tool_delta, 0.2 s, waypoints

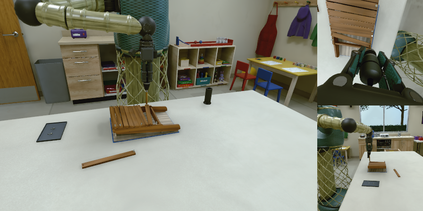R -54 300 920, 0 100 0, -15 0 99, 35. Base. Camera 517, 1 45 89, 100 -2 0

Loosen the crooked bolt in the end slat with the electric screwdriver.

R500499498500500550490 B500500500
